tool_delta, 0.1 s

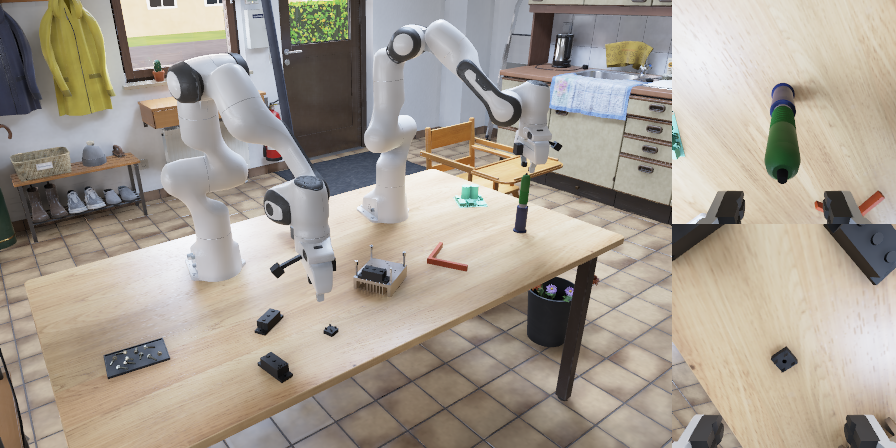R -75 697 1157, 1 100 0, -28 1 96, 76. L 645 597 1756, 0 100 0, 7 0 -100, 49. Camera 845, -1 41 91, 100 3 0

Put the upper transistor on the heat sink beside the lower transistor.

R542468506501501485504 L500500500
